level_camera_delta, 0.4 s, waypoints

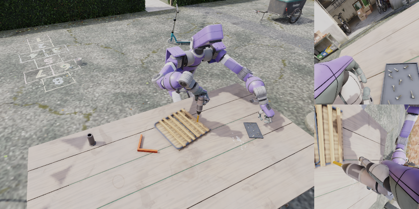R 285 776 893, 45 65 -62, 53 37 77, 0, tips 69 93 79, 21 49 93, 5 42 78, -13 45 54. L 742 1002 991, 0 100 0, -59 0 81, 4, tips 17 -33 106, 18 -61 108, 6 -43 74, -10 -40 66. Base. Camera 1063, -1 64 76, 100 1 0

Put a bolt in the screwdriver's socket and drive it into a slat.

R499499501501500500500t495502501i500497493m500501494r500501498 L499483493499497501501t500500500i500500500m500500500r500500500
